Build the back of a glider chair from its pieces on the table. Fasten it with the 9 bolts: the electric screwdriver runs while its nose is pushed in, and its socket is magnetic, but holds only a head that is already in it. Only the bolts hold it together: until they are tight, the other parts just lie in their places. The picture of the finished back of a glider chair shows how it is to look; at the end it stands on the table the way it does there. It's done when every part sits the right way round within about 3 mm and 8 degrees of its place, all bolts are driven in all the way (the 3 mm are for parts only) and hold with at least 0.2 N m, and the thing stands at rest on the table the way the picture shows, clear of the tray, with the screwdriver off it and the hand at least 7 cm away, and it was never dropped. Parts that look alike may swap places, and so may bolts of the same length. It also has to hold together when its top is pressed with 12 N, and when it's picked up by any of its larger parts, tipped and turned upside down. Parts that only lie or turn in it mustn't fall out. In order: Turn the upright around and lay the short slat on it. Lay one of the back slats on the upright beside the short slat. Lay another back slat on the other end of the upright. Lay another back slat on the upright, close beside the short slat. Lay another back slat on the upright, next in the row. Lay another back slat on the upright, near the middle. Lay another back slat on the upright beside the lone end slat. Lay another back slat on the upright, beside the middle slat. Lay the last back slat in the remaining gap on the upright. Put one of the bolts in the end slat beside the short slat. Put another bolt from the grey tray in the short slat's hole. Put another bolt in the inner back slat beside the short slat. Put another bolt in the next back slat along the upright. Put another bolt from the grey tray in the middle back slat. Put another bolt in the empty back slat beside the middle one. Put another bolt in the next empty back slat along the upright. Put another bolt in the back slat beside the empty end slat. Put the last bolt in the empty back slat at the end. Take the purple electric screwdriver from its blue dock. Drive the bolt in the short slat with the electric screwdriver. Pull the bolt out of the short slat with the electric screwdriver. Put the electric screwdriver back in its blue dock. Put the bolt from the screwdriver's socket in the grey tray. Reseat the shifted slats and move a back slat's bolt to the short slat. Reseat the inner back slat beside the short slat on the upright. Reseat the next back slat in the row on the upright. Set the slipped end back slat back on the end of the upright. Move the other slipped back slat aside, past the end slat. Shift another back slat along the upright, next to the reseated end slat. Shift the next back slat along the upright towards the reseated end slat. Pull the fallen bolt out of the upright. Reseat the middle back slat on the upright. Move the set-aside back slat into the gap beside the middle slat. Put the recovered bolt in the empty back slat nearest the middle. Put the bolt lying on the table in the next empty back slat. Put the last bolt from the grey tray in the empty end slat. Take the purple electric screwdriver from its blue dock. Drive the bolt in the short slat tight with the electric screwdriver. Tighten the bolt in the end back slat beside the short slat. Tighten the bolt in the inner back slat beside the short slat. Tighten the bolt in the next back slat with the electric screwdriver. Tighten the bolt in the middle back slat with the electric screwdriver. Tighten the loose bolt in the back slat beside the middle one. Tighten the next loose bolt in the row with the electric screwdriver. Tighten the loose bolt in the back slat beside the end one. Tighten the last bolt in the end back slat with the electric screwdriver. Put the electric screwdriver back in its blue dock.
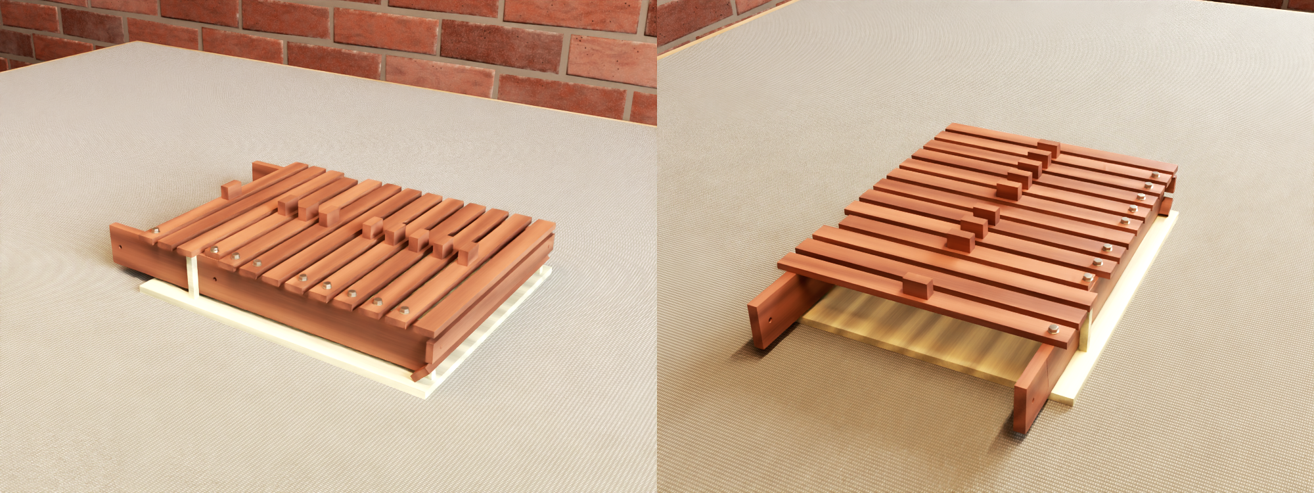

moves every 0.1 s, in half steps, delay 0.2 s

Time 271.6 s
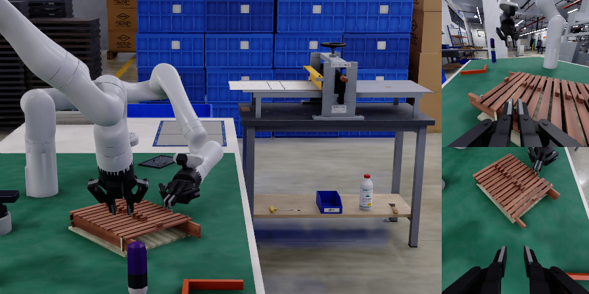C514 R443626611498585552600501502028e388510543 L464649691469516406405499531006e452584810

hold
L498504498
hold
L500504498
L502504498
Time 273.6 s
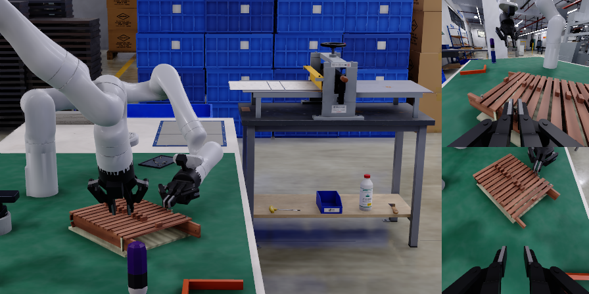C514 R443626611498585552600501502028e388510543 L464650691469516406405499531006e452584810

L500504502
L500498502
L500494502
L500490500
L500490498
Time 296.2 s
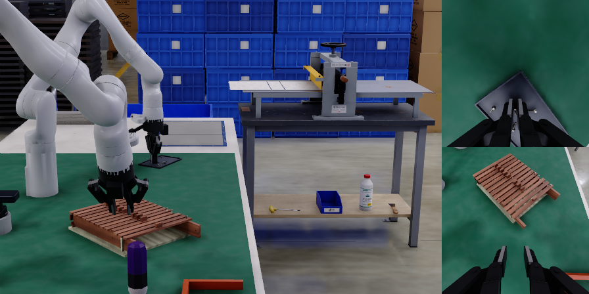C514 R443626611498585552600501502028e388510543 L439662850501600498460502592006e388524836

L500490498
L499478496
L501474494
L499480490
L500486488
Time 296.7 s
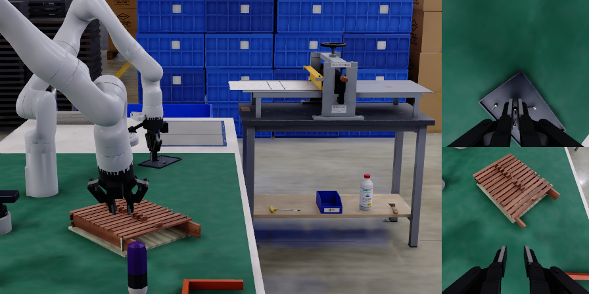C514 R443626611498585552600501502028e388510543 L439659850501600499460501592006e387523835

L501490490
L499496494
hold
hold
hold
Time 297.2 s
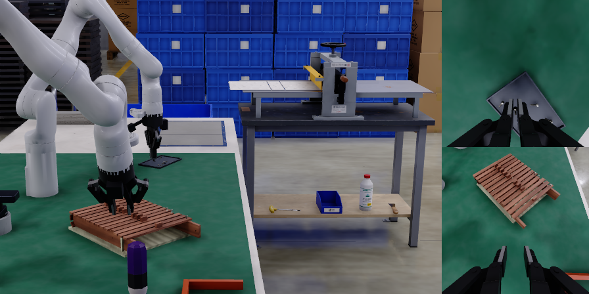C514 R443626611498585552600501502028e388510543 L439656847501600498460502592006e386521833

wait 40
L500492500
L500474500500502500500
L506460499504512497500
L520460497509534493500
L531466492513552490500
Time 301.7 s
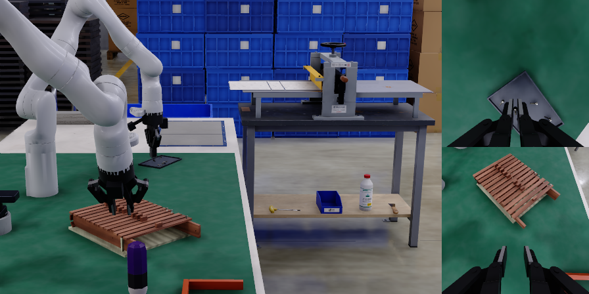C514 R443626611498585552600501502028e388510543 L439654848501600499460502592006e385519832

L541468488516560486500
L544472480516562486500
L549472473516562486500
L550472467516560486500
L553468458516560484500
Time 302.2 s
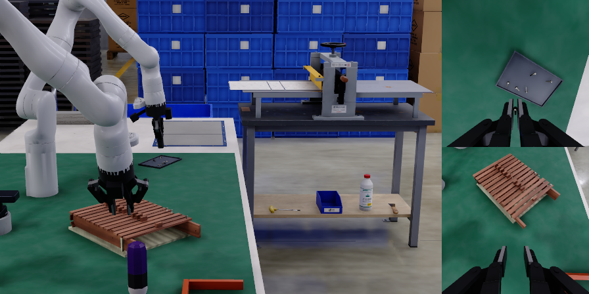C514 R443626611498585552600501502028e388510542 L448645845512599507505492600006e379514827

L554466450514562482500
L555466446514562482500
L557468442516560482500
L557468431516560482500
L554470424515560480500
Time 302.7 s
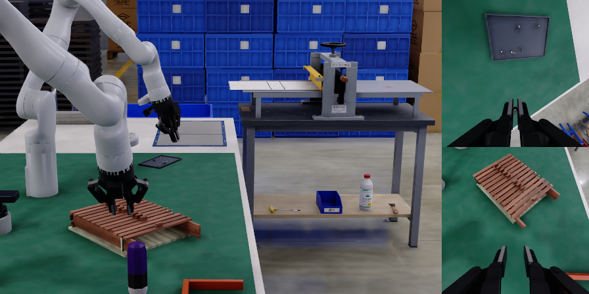C514 R443626611498585552600501502028e388510542 L462636833532594509555474579006e375512826

L553472418515560480500
L552474410513560478500
L553472404513560478500
L549472404513558476500
L543474401513556476500e517510508
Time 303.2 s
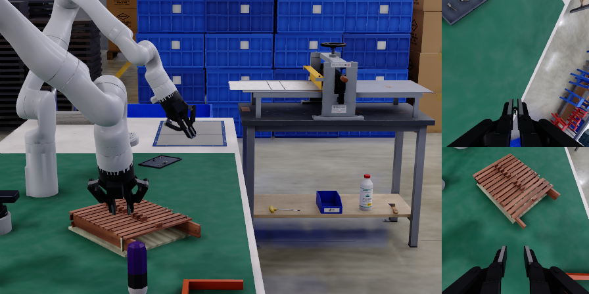C514 R443626611498585552600501502028e388510542 L476628812551586499581453534006e374513827

L539476400513554474500
L536478396513554474500
L528482399513552474500
L522484408511548474500
L516488415509544477500e540478454
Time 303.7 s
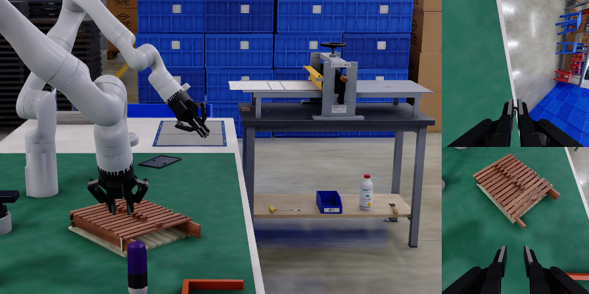C514 R443626611498585552600501502028e388510543 L488622785563575479573434484006e380516829

L512492424509538479500e543474446
L509490432507534479500
L510492438507532479500
L507496434507532481500
L506492430507536477500
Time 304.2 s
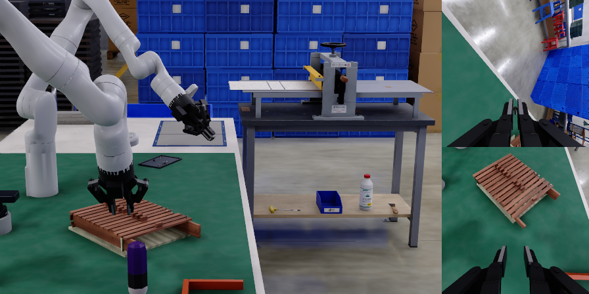C514 R443626611498585552600501502028e388510543 L492619763566564460546424454006e390512821

L503494417506542473500
L498494415508542469500e547528506
L492498416508542469500
L486502417506542469500
L481506418505546465500e555552521
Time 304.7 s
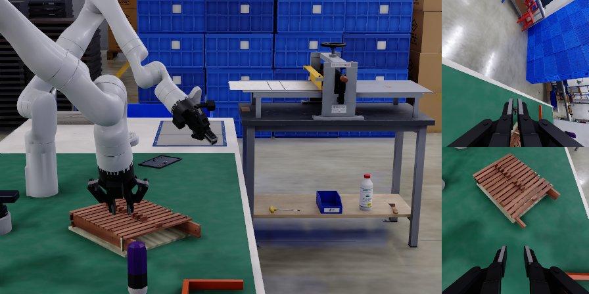C514 R443626611498585552600501502028e388510543 L493617743562553442508422438006e402517819

L474510417505550461500
L471514419504550457500
L467518422504550457500e563572518
L462524429502548457500
L459528437500548458500
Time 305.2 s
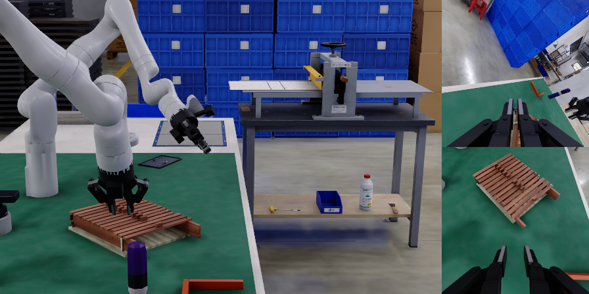C514 R443626611498585552600501502028e388510543 L488619723549539422461430440006e416530823

L454534446500548456500
L452540456498546456500
L446546463496546454500
L445554469496546454500
L444562475496544456500
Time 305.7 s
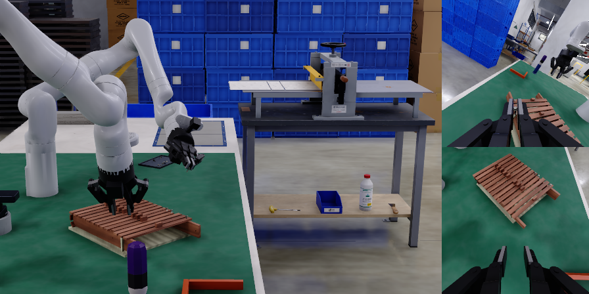C514 R443626611498585552600501502028e388510543 L476628705521525405412462471006e432550824

L444562477494542460500
L455556480495532466500
L469546482497522476500
L483530482498512488500
L494516485499506496500
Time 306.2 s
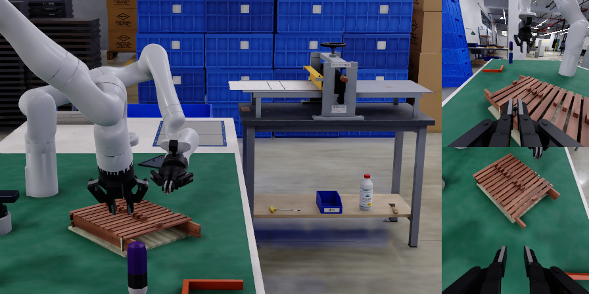C514 R443626611498585552600501502028e388510543 L462643698492517402400499508006e443570821

L499508490
L499502494
hold
hold
L502500500
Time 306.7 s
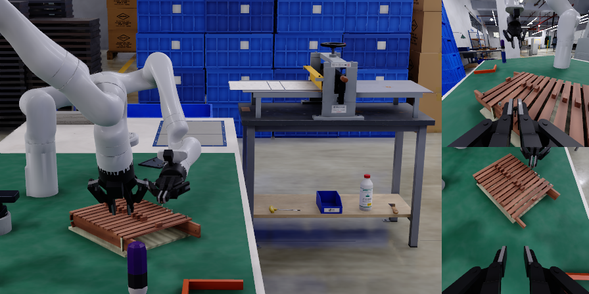C514 R443626611498585552600501502028e388510543 L459648695487517402401505514006e446575818

hold
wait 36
L500502500
L500506500
L500510498
L500510498
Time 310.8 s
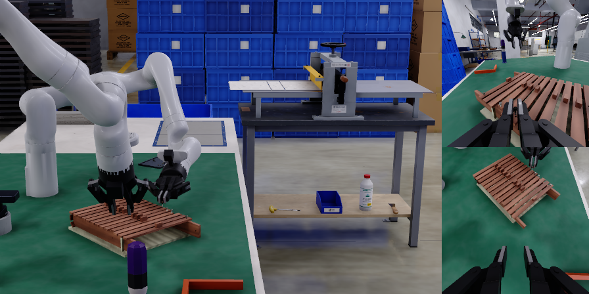C514 R443626611498585552600501502028e388510543 L460648694487517402401505514006e446575818

hold
L502502500
hold
L502500502
hold
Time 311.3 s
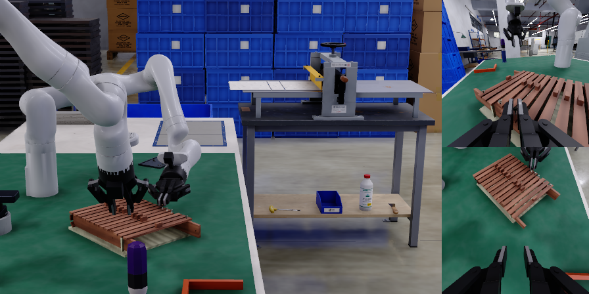C514 R443626611498585552600501502028e388510543 L460649694487517402401505514006e447577818

L498500502
L498502500
hold
L498500498
L499500496
hold
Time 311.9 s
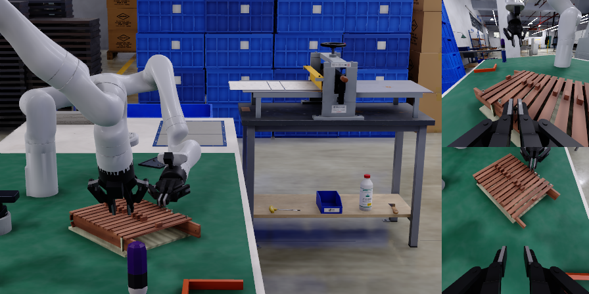C514 R443626611498585552600501502028e388510543 L459650694487517402401505514006e447577818

L502498498
L502498500
hold
hold
L500502502
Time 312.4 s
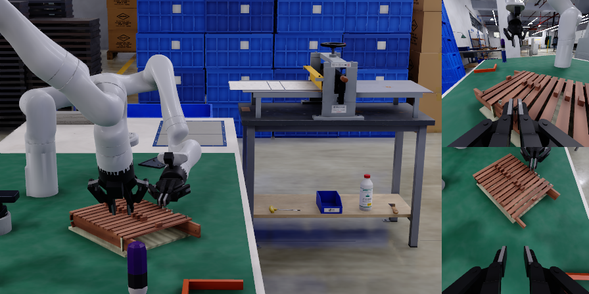C514 R443626611498585552600501502028e388510543 L460649694487517402401505514006e447577818

L500504502
L498506502
L498506502
hold
L500502500
hold
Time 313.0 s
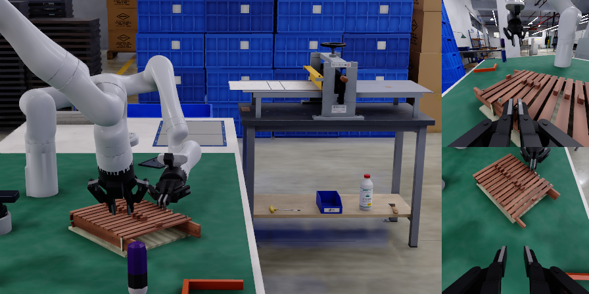C514 R443626611498585552600501502028e388510543 L460650694487517402401505514006e447578818

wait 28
L500500500500500500514
L500500500500500500505
hold
hold
hold
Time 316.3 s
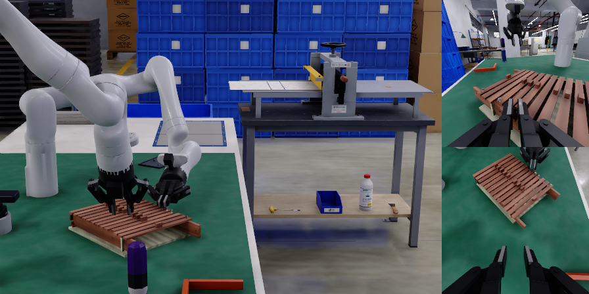C514 R443626611498585552600501502028e388510543 L460651694487517402401505514016e447578818

hold
L503494508
L505480522
L509472549509498505500
L506474576525496517500e467388498
